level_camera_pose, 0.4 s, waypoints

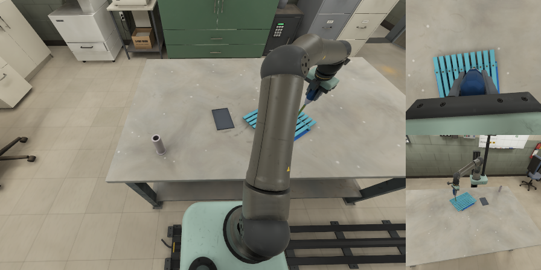R 515 500 581, 22 97 13, 50 0 -86, 33. Base. Camera 674, 0 82 57, 100 0 0
R629625395522597513550500414033 B500500500

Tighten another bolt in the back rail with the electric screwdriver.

R629626395523597513550500414024
